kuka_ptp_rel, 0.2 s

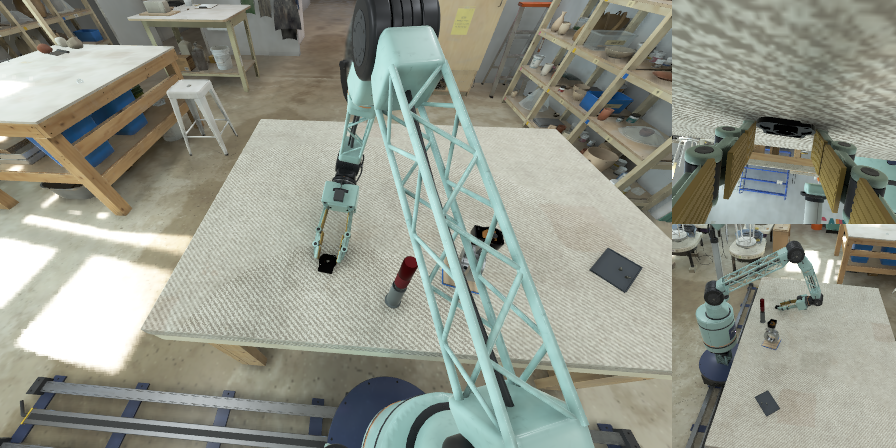R joints -24 59 97 23 86 10, 466 337 26, -90 2 -43, -2 -100 0, 61. Torso joints 21. Base. Head 12 50. Camera 55 226 686, 63 13 -77, 21 -98 0

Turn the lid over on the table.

GRIP(51.2)
